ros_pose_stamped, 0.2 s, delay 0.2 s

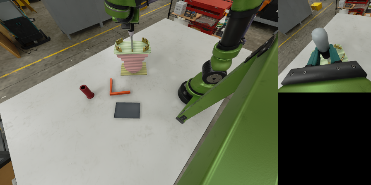R 413 124 1098, 56 -66 -50, -77 -64 -1, 32. Camera 28 452 1291, 36 -36 -86, -71 -71 0
pose: {position: {x: 0.4133, y: 0.1242, z: 1.0977}, orientation: {x: 0.785, y: -0.368, z: 0.453, w: 0.208}}
gripper: {position: 0.0323}

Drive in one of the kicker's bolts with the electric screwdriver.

pose: {position: {x: 0.4127, y: 0.1235, z: 1.0906}, orientation: {x: 0.788, y: -0.368, z: 0.447, w: 0.210}}
gripper: {position: 0.0225}
